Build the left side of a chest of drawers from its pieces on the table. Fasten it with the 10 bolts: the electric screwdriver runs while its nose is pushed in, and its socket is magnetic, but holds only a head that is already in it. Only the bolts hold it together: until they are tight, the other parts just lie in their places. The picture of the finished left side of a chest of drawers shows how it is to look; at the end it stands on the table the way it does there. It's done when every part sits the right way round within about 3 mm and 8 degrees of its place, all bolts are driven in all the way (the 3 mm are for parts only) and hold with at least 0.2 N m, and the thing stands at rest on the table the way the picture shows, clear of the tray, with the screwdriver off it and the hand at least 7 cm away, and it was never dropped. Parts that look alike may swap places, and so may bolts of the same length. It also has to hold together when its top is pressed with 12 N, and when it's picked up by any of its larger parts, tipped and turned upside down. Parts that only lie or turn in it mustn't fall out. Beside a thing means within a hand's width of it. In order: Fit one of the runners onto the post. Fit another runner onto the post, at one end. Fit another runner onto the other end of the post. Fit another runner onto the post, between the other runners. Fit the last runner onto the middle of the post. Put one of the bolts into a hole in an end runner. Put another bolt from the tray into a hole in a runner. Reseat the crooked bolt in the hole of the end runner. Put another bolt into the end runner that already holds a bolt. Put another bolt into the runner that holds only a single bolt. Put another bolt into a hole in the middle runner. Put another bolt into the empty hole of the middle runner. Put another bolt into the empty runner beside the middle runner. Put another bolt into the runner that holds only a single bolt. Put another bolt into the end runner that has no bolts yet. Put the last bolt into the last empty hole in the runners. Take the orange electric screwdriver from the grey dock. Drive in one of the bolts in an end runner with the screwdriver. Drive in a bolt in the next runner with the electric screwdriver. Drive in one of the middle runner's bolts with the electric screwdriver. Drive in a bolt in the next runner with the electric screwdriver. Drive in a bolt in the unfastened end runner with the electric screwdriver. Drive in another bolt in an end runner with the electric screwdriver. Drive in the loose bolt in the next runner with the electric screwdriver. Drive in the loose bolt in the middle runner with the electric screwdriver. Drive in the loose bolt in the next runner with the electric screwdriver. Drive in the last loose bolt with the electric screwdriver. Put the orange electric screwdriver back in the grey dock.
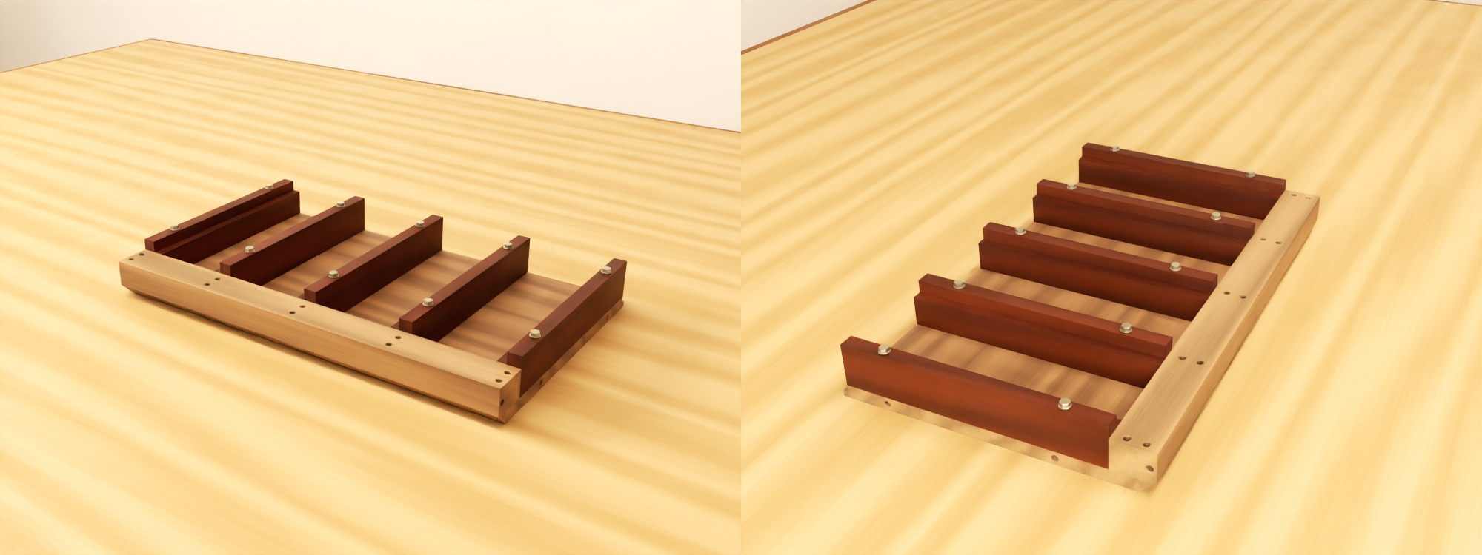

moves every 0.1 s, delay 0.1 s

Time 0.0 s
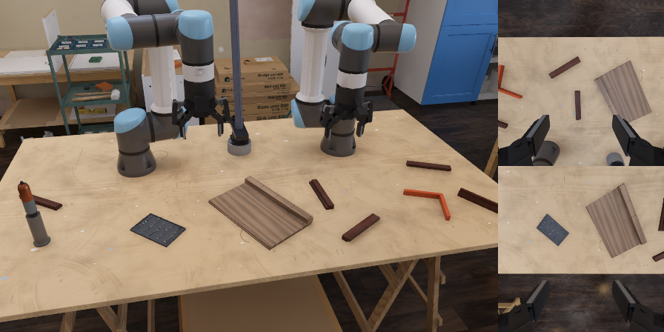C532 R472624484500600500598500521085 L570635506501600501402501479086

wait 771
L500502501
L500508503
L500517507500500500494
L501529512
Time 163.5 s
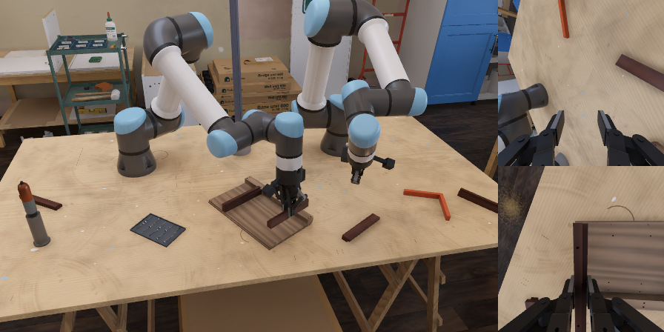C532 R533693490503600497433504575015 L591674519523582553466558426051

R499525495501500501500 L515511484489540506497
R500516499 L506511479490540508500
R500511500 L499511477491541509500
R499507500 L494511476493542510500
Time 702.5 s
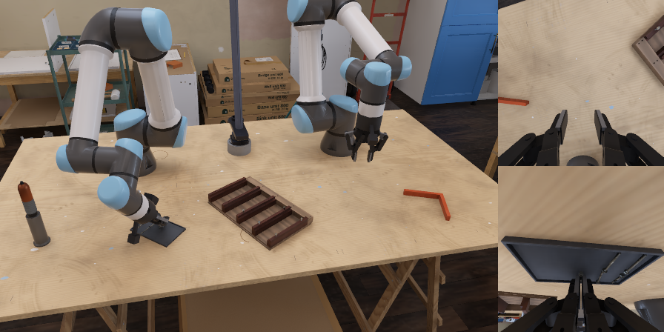C532 R434708496523580555408500539002 L595669535500600500400500505040

R516471505493497503500
R527469509488495505500
R536473514484493506500
R541479516481492506500
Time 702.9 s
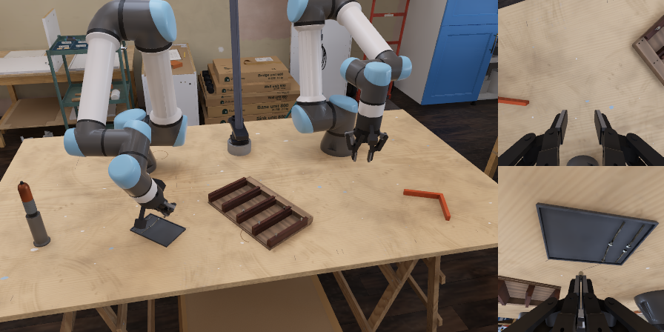C532 R440697499518586548406500535002 L595669535500600500400500505040

R544482517478491506500
R546485517475490506500
R545489518473489505500
R545491518472489504500
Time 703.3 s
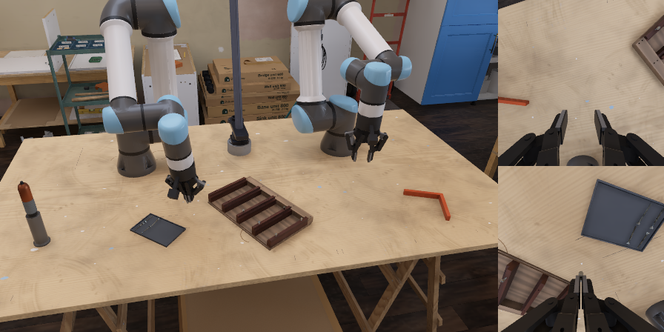C532 R459689506503598519402499522002 L595669535500600500400500505040

R547492517472489503500
R549493517471488502500
R549495517472488500500
R549496518472489499500
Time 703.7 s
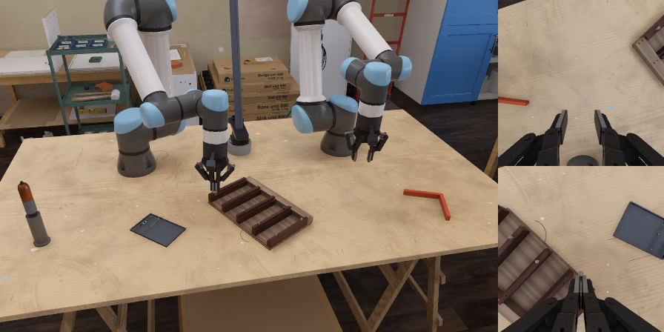C532 R479686513498598478400499505002 L595669535500600500400500505040

R549497519473490498500
R551499520474490497500
R550503519477490497500
R547509517480492497500
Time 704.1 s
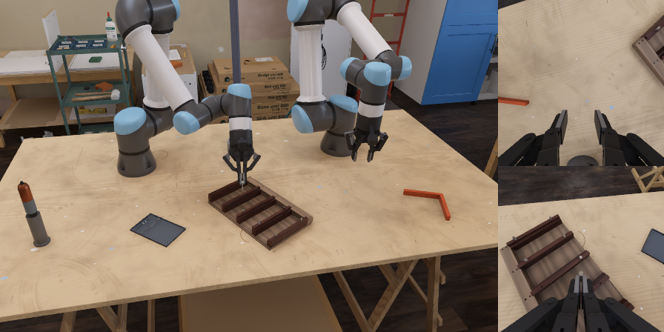C532 R501684522506582443401500490002 L595669535500600500400500505040

R540520514484493497500
R528527510489495498500
R515526505494497499500
R505521501
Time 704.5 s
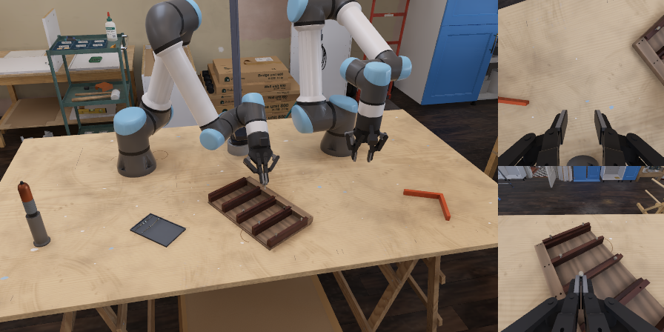C532 R517690528515566426402500480002 L595669535500600500400500505040

R501514498
R500509498
R500504499500500500500
hold
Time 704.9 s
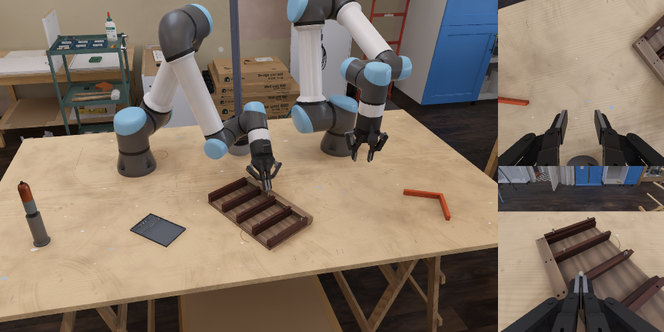C532 R519696529516565425402500479002 L595669535500600500400500505040

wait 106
R500501499
R500502499
R501503499
R501503499
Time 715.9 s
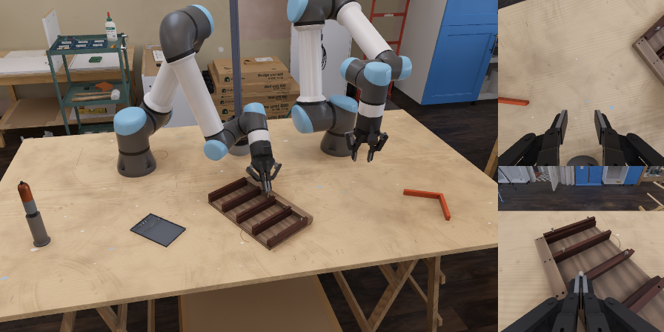C532 R519697528516565425402500479002 L595669535500600500400500505040

hold
R500501500
R500502500
R500502500
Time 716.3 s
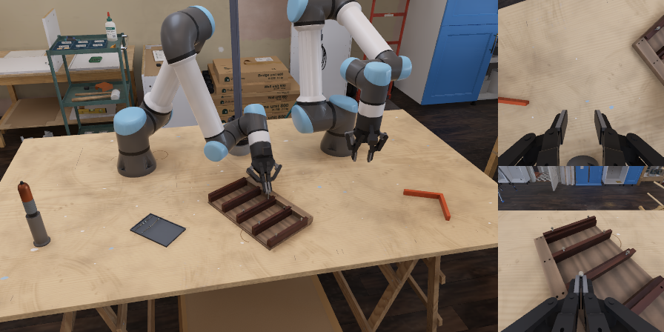C532 R519698528516565425402500479002 L595669535500600500400500505040

R500502500
R500502500
R500503500
R500504500
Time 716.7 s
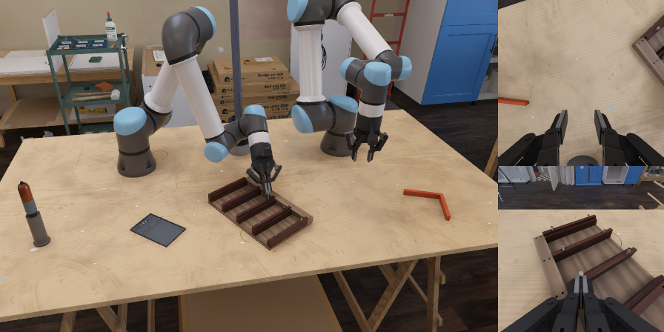C532 R519699528516565425402500479002 L595669535500600500400500505040

R500504500
hold
hold
hold
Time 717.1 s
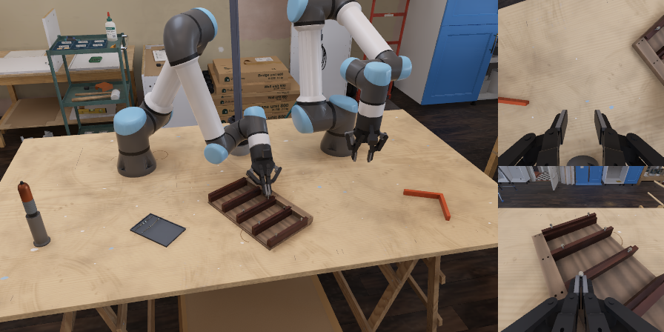C532 R519700528516565425402500479002 L595669535500600500400500505040

hold
hold
R500500500500500500514
R500500500500500500505
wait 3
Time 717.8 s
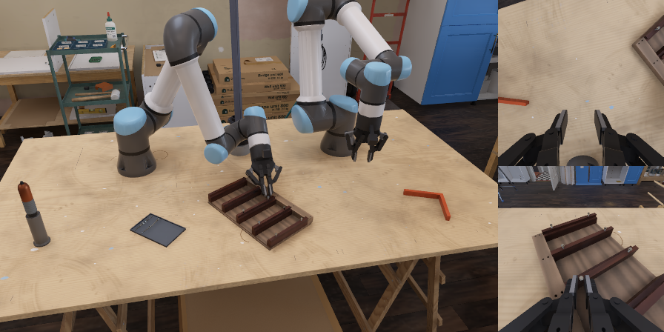C532 R519700528516565425402500479012 L595669535500600500400500505040

hold
hold
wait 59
R499496501
R498488504
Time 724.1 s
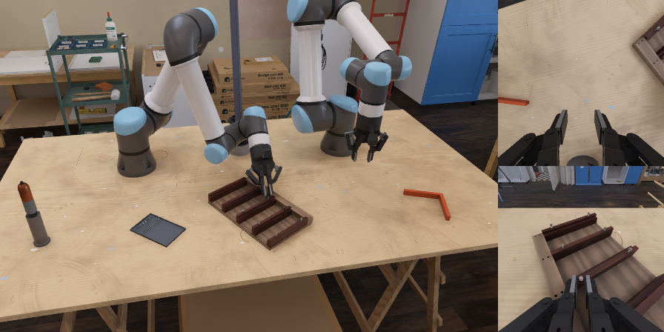C532 R519700528516565425402500479011 L595669535500600500400500505040

R493480506501503500500
R482475504504512501500
R472476499508521501500
R464481494512529500500
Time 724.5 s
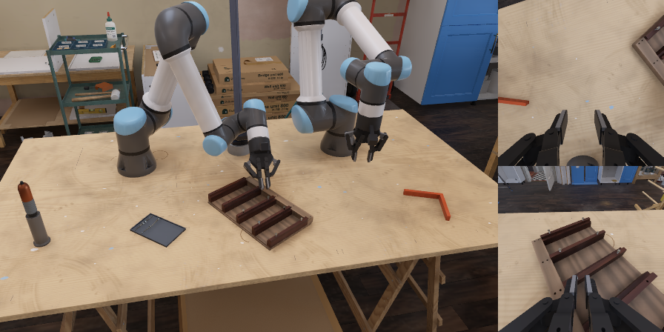C532 R515693530511566426401500486011 L595669535500600500400500505040

R459488490514535499500
R459493489515539497500
R460496488516542495500
R463497489515542493500
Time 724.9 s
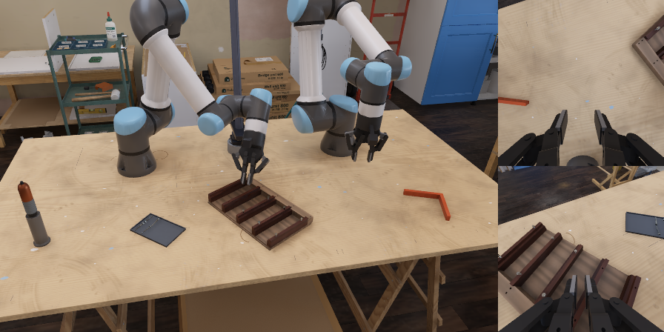C532 R499687526480579441406502534011 L595669535500600500400500505040

R466498489514542491500
R470498488512542489500
R472498488510542487500
R472499488508542486500
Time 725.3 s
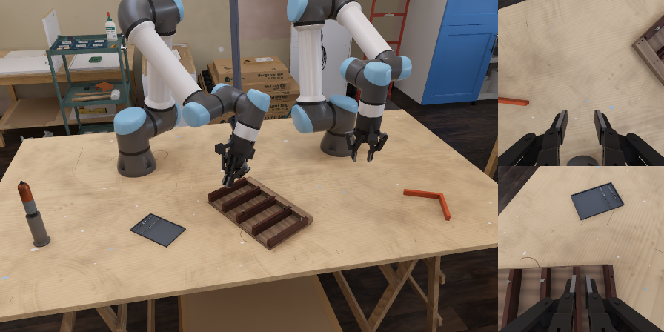C532 R484686521467591475443501582011 L595669535500600499400500505040

R473500489505542485500
R473502489502541485500
R473502488500541484500
R474502488498541484500
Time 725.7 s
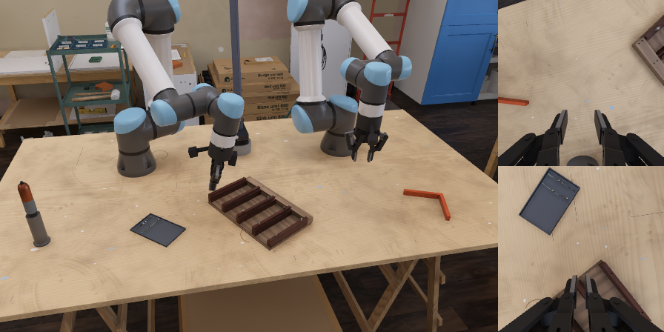C532 R472686516481598499501501600011 L595669535500600499400500505040

R475502488495540486503
R474503487492541487500
R474503486490540488500
R472503486488540489500
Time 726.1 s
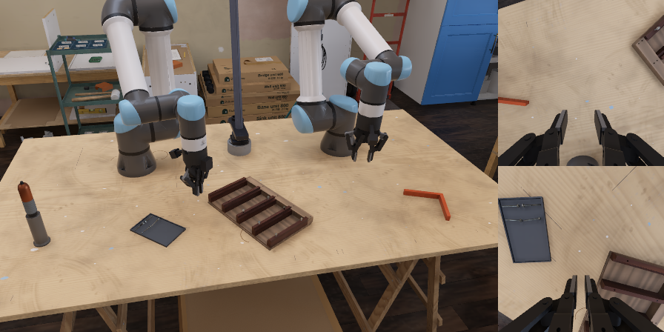C532 R461687511503600498559500581011 L595669535499600499400499505040

R471504487487539492503
R470505486486540494503
R468506484484541496496
R466508483484541499500
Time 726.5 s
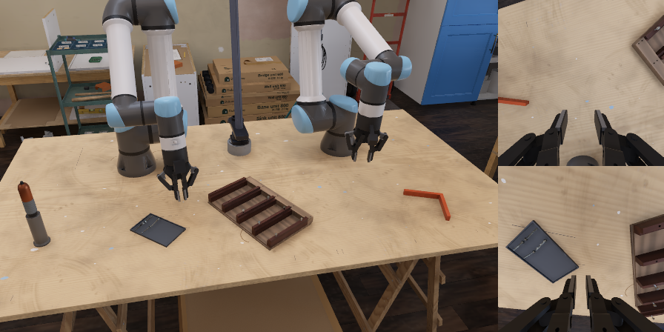C532 R449689504509596475595499532014 L595669535500600500400500505040

R464511483484541501500
R461515483484541504500
R463519485485538506500
R469525488488531506500
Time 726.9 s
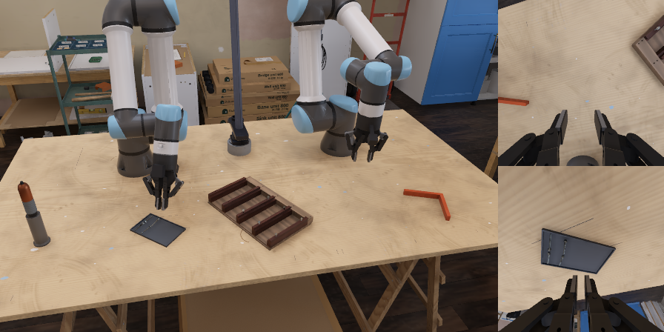C532 R434694497488588454596499472010 L595669535500600499400500505040

R480525492492520506500
R490520496496510504500
R497512499
R499506500
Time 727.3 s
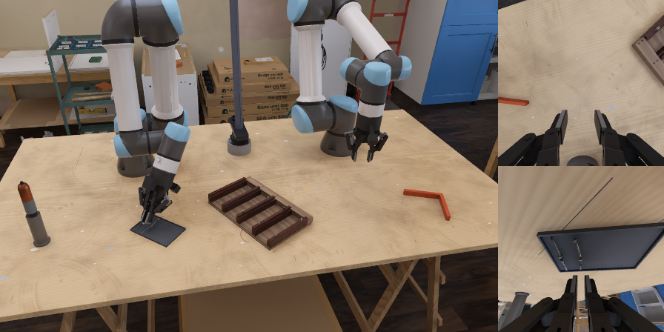C532 R424703493467581451582499443010 L595669535500600499400500505040

hold
hold
hold
R500500500
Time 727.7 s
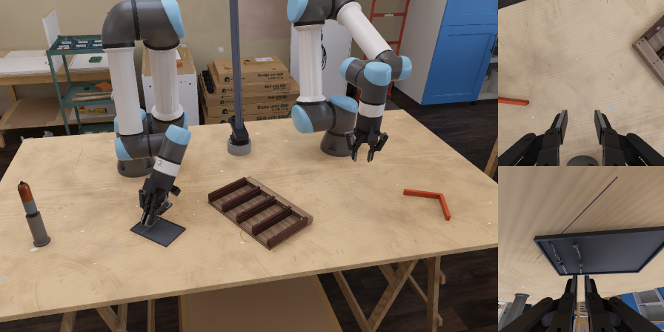C532 R424704493466580451582500443010 L595669535500600500400500505040

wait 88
R500502500
R500507499
R500510499
R500509500
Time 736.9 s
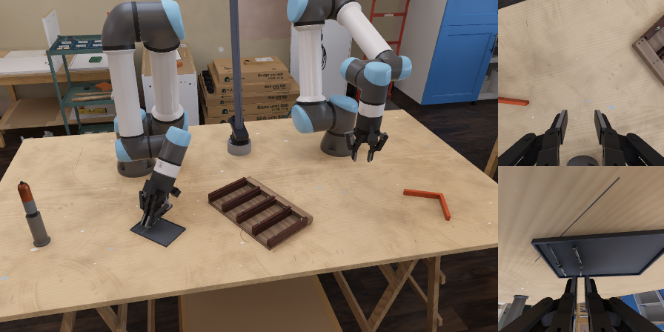C532 R424706493466580451582500443010 L595669535500600500400500505040

R500506500
R500504500
R500502500500500500490
hold
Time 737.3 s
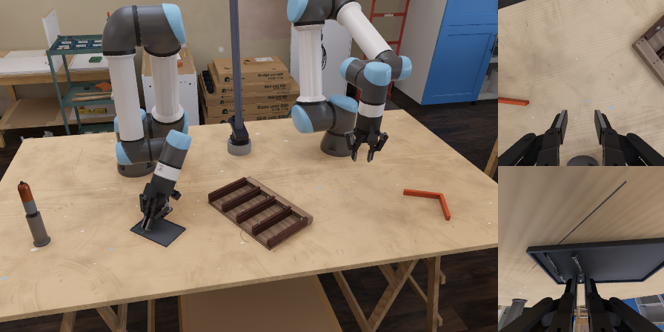C532 R424709493466580451582500443010 L595669535500600500400500505040

hold
hold
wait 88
R500496500
R501487501
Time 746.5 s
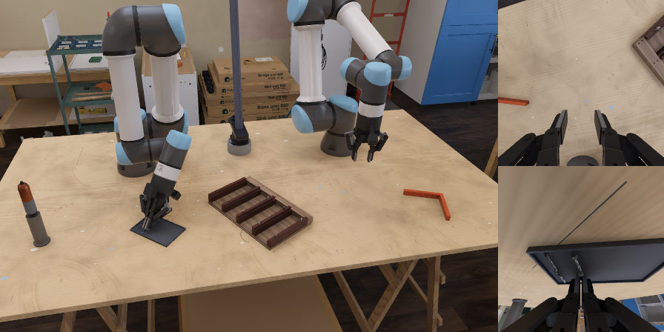C532 R424709493466580451582500443002 L595669535500600500400500505040

R506479503502502498500
R513473506506503496500
R522472511510505493500
R531474518514507489500
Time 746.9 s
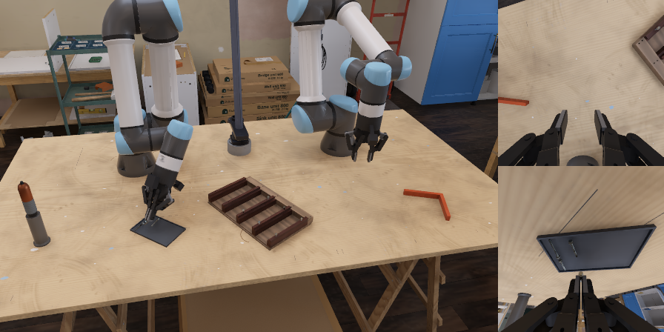C532 R428699495468584456580500440002 L595669535500600500400500505040

R538478523517508486500
R542481525518509484500
R546484525520511481500
R547487525521512479500
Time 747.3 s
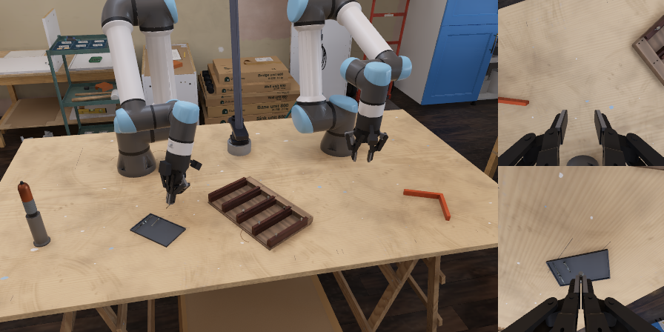C532 R444690505482596480572499430002 L595669535500600500400500505040

R549488525521513476500
R549490525520513474500
R548492525519512474500
R549493526517512473500
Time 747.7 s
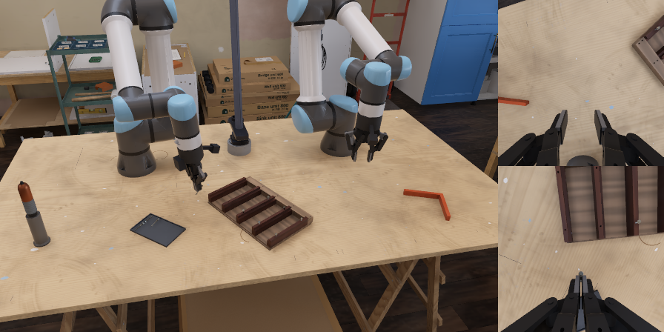C532 R465686516514599509557500418002 L595669535500600500400500505040

R549494527515512474500
R549496526513511474500
R548499525511510475500
R547504524510510477500
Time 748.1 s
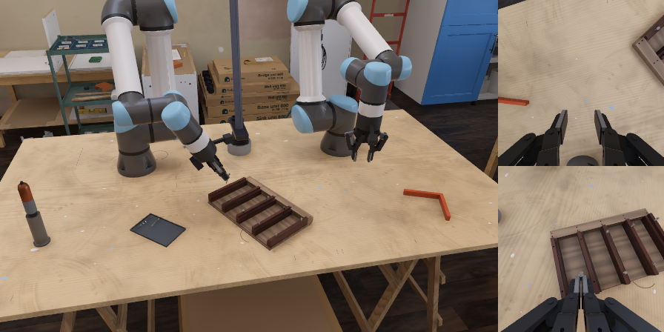C532 R486683528550584523542500409002 L595669535500600500400500505040

R541512522508509480500
R532522517505506484500
R520526512503504489500
R510523507
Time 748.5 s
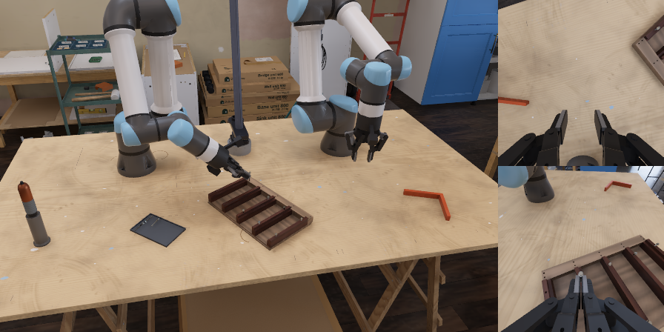C532 R502690536570567525533501405002 L595669535500600500400500505040

R504516502
R501510500
R500506500
hold
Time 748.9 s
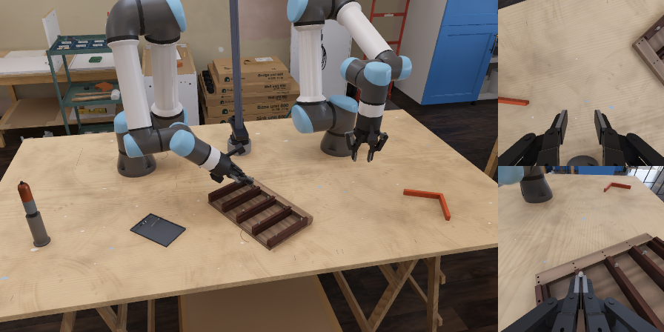C532 R503696537573564524531500405002 L595669535500600499400500505040

hold
hold
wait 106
R501501500
R502502500
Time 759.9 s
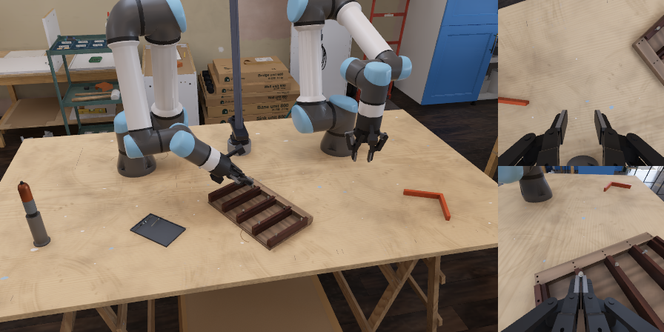C532 R503696537573564524531500405002 L595669535500600500400500505040

R502503499
R501503499
R500502500
R500502500
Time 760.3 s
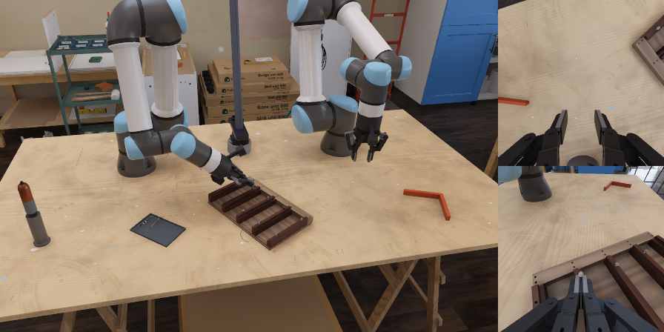C532 R504697537573564524531500405002 L595669535500600500400500505040

hold
R500501500
R500502500
R500503500
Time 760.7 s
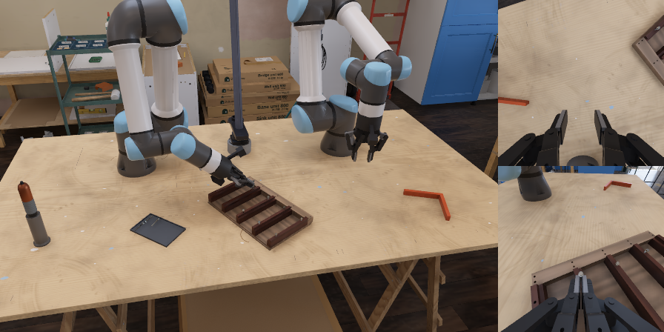C532 R504698537573564524531500405002 L595669535500600500400500505040

R500503500
R500503500
R500504500
hold
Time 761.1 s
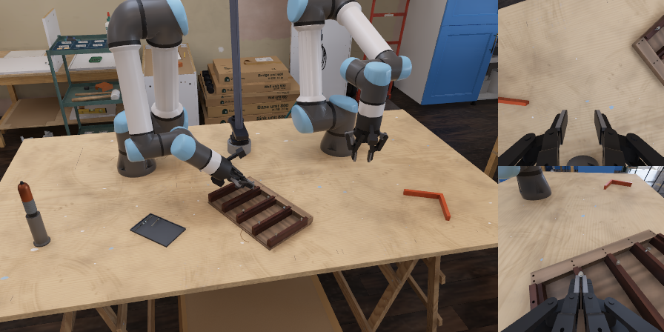C532 R504699537573564524531500405002 L595669535500600500400500505040

hold
hold
hold
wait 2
R500500500500500500514
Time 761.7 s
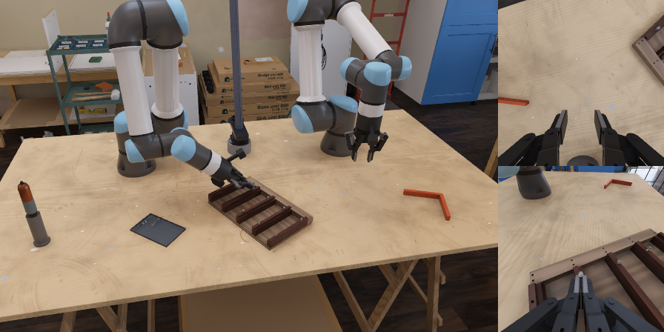C532 R504700537573564524531500405002 L595669535500600500400500505040

R500500500500500500505
hold
hold
hold
